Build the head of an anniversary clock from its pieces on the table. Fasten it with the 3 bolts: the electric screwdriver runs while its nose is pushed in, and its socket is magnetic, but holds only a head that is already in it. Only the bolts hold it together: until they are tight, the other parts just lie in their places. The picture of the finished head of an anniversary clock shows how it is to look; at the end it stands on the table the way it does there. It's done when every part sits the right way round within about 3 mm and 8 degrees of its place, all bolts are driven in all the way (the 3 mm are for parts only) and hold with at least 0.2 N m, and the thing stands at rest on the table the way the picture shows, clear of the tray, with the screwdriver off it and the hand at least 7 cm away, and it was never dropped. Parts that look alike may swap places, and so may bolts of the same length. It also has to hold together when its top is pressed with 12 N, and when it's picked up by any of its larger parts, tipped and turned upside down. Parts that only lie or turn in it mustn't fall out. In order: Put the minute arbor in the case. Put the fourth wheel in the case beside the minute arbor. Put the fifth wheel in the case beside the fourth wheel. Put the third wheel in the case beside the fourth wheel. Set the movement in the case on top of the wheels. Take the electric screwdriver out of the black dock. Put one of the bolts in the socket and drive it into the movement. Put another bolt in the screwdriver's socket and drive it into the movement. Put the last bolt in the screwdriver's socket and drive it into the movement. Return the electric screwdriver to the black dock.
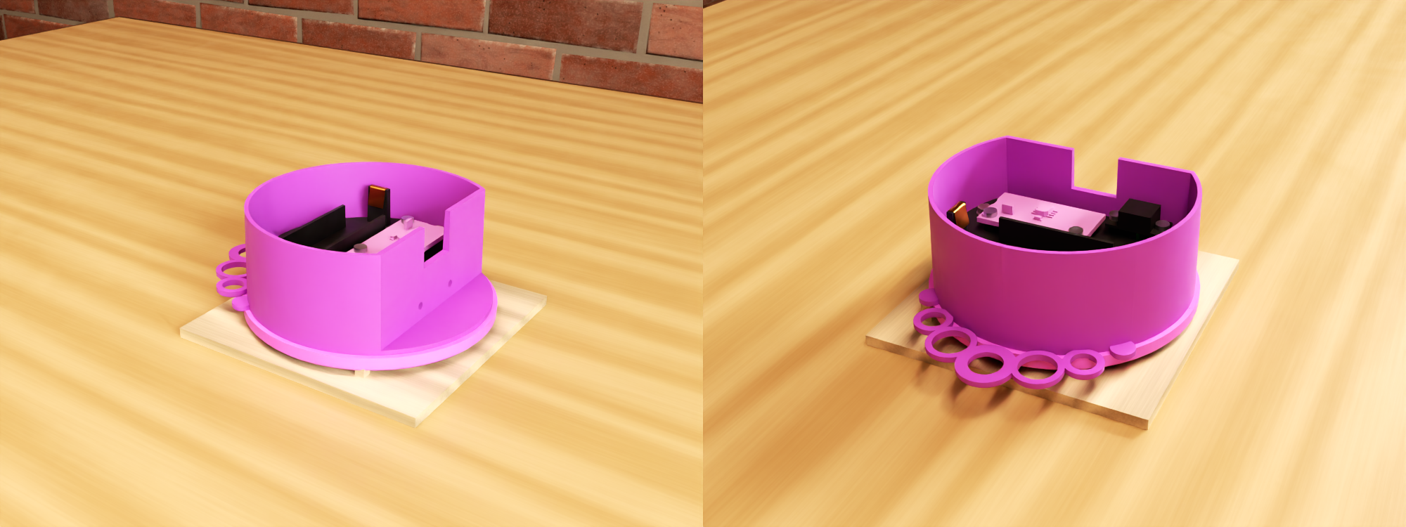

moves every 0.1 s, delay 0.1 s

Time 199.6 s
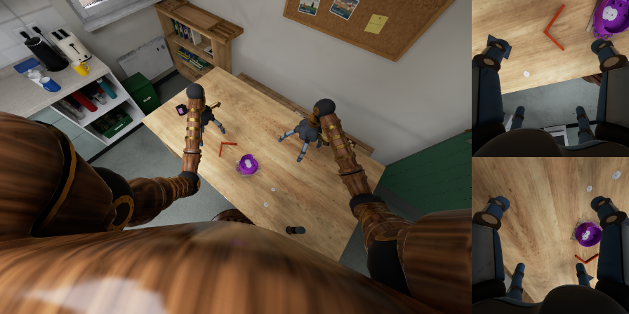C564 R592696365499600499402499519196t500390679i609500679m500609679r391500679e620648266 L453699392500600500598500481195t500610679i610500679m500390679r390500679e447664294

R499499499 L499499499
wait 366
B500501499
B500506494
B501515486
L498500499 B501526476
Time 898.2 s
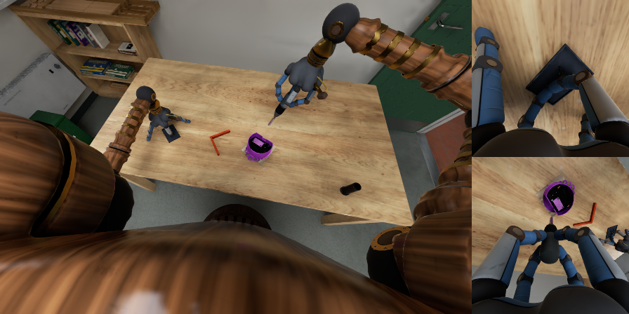C565 R553623373479598503413480546030t500476678i524499678m500525678r474499678e647564304 L396703392501600500551499414000t500508662i631500670m500492662r368500669e375641290

L500484499i507500495r501500500
L500484499i505500496r501500501
L500489499
Li503500498m500501500r499500499
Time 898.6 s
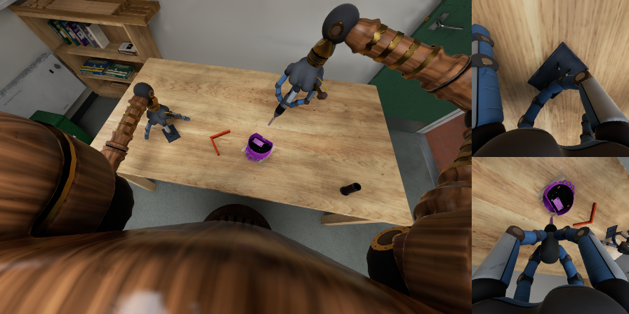C565 R553623373480598503413480546030t500476678i524499678m500525678r474499678e647564304 L395696391500600500551500414000t500508662i636500666m500491662r368500668e373639290

Lr498500499
Lr498500498
Li502500498
Lr499500499
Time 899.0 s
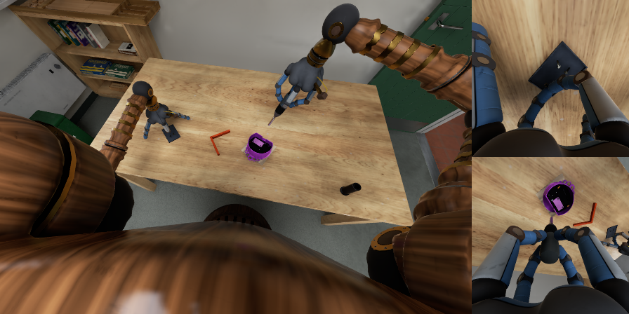C565 R553623373480598503413480546030t500476678i524499678m500525678r474499678e647564304 L395696391500600499551499414000t500508662i639500664m500492662r366500667e373639290

Li499500500
Li497500502
L501499499
hold
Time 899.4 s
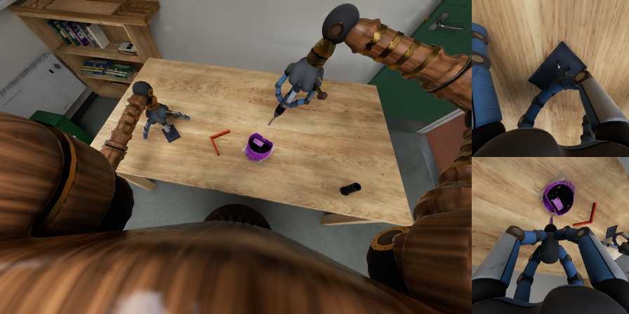C565 R553623373480598503413480546030t500476678i524499678m500525678r474499678e647564304 L395696391500600499551499414000t500508662i636500665m500492662r365500666e373639290

Li499500501
hold
Rr530498482
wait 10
Lm500502499
hold
hold
Ri472498483
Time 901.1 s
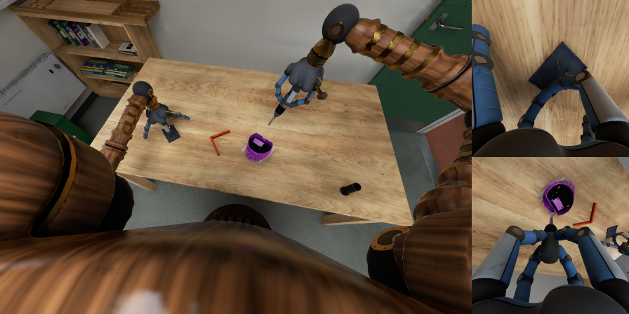C565 R553623373480598503413480546030t500476678i524499678m500525678r474499678e647564304 L395696391500600499551499414000t500508662i636500666m500492662r365500666e373639290

hold
Lt500499500
hold
hold
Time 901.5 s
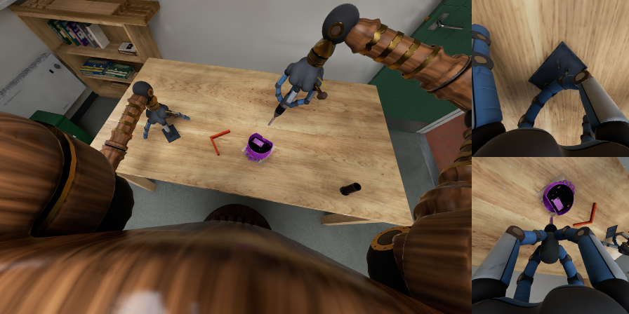C565 R553623373480598503413480546030t500476678i524499678m500525678r474499678e647564304 L395696391500600499551499414000t500508663i636500666m500492662r365500666e373639290

hold
hold
hold
hold
hold
Ri472499483
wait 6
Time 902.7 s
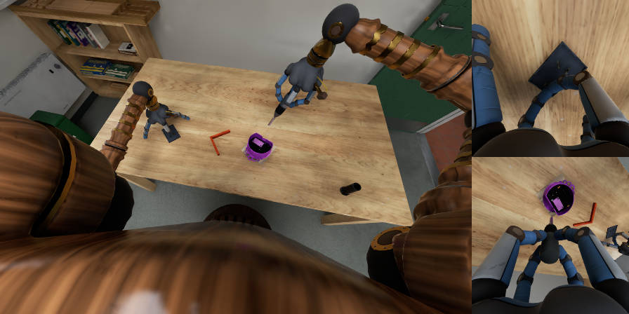C565 R553623373480598503413480546030t500476678i524499678m500525678r474499678e647564304 L395696391500600499551499414000t500508663i636500666m500492662r365500666e373639290

hold
hold
hold
Ri472499484
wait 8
L501496498
L502492498500500499500
L504484499500501498500
L508477499499503497500e494490509
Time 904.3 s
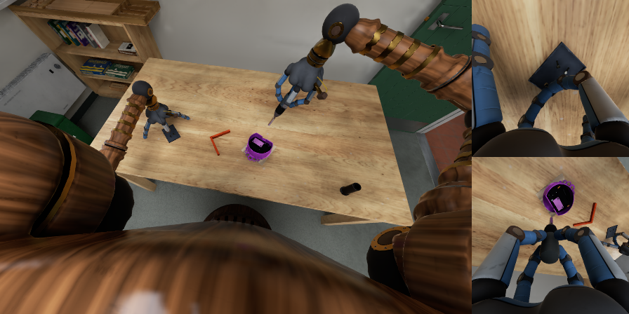C565 R553623373480598503413480546030t500476678i524499678m500525678r474499678e647564304 L396694391502600499551499414000t500508663i636500666m500492662r365500666e372639291

Rm498470481 L512469499499504496500e484479513
L515462500499505494500e475468515
L519458500499506492500e471459517
L522457500499507491500e471453518
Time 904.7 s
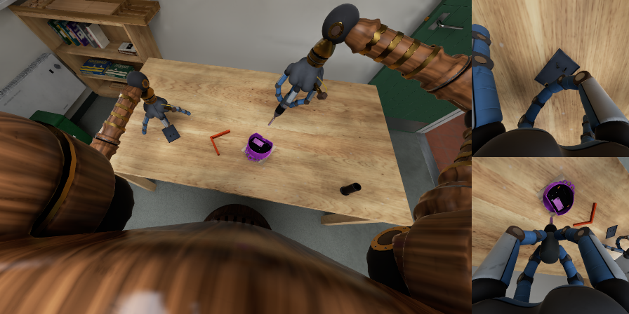C565 R553623373479598503413480546030t500476678i524499678m500525678r474499678e647564304 L402680391508600498545495411000t500508663i636500666m500492662r365500666e363626296

L526461499499507491500e480462517
L530468499499507490500
L537477499500507490500
L542485500500507490500e510503515
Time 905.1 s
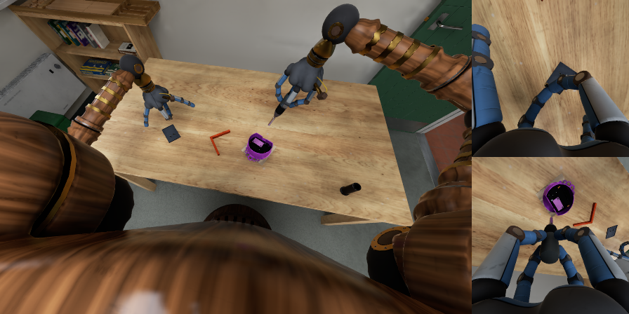C565 R553623373480598503413480546030t500476678i524499678m500525678r474499678e648564304 L412667391519598496535489407000t500508663i636500666m500492662r365500666e358617300

L547492500500507490500
L549496500501507490500
L550500499501507491500
L550500498501507491500e518510514
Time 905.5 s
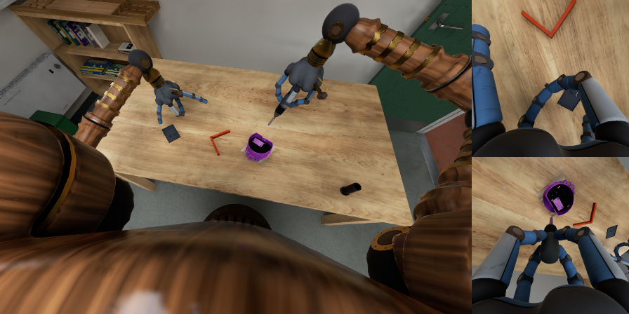C565 R553623373480598503413480546030t500476678i524499678m500525678r474499678e647564304 L435662392533594493522485404000t500508663i636500666m500492662r365500666e365621307

L551500498502507490500
L551500499502507490500
L551499499502506490500e521511514
R501498499500500501500 L550498499502506491500
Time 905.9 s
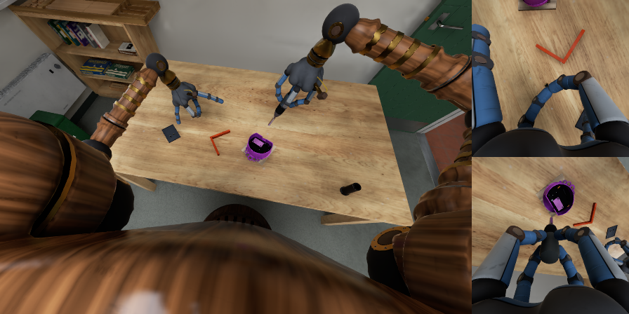C565 R553623373480598503413480546030t500476678i524499678m500525678r474499678e647564304 L457663391545589491509485402000t500508663i636500666m500492662r365500666e373626312

R503499500501500503500 L550499499503506491500
R507501502501500506500 L550500499503506490500
R512503503502500512500 L550500499503506490500
R518504505503500517500 L550500500503506490500
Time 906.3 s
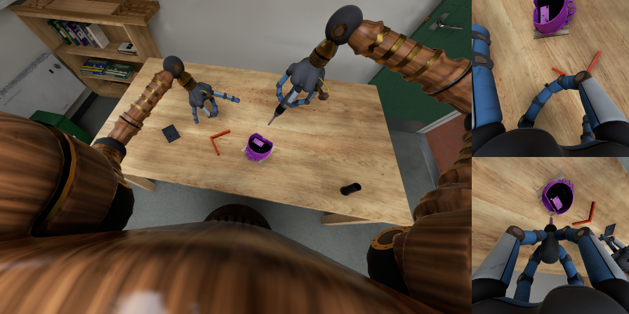C565 R555623374473596504415474545030t500476678i524499678m500525678r474499678e651570299 L479662391556582488498488401000t500508663i636500666m500492662r365500666e384631317

R524507507505500523500e517550460 L550503499503505490500
R527509509506500527500 L548506499504505490500
R526510510505500527500 L546509499504505491500
R522511509505501524500 L542511500504504491500
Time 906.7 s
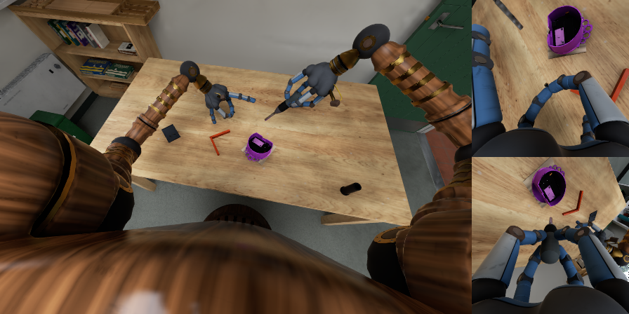C565 R564626378442581510429444543030t500476678i524499678m500525678r474499678e655594281 L501664392566574487488493401000t500508663i636500666m500492662r365500666e394636321

R513511508504501520500e490543479 L534513500503503492500
R504511506503500515500m498471482 L525512500503502494500
R495510505502500509500 L515508499502501496500
R489510503501500504500 L508505499501501497500
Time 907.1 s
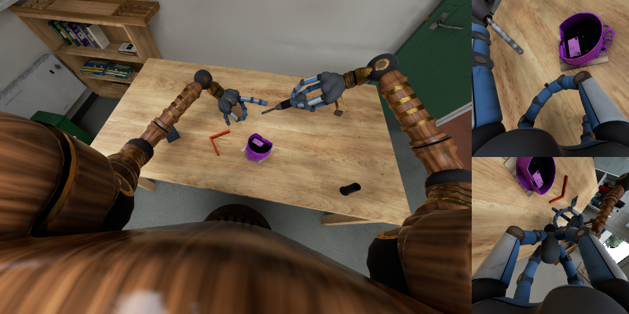C565 R568632382422562514447425539030t500476678i524499678m500525678r474499678e651610274 L515670392572568486482498402000t500508663i636500666m500492662r365500666e402640320

R486509502 L503502499501500498500
R485509501 L500500499
R487507501
R490505501
